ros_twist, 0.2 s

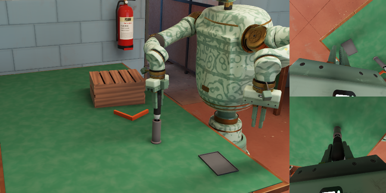R 475 114 184, -3 5 -100, -87 -50 0, 31. L 317 532 255, 0 0 -100, 65 -76 0, 11. Base. Camera 1082 1272 741, -39 -84 -37, -91 42 2

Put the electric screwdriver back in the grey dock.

right_twist: {linear: {x: 0.001, y: -0.004, z: -0.050}, angular: {x: 0.00, y: 0.00, z: 0.00}}
right_gripper: {position: 0.000}
left_twist: {linear: {x: 0.000, y: 0.000, z: 0.000}, angular: {x: 0.00, y: 0.00, z: 0.00}}
left_gripper: {position: 0.011}
cmd_vel: {linear: {x: 0.000, y: 0.000}, angular: {z: 0.00}}
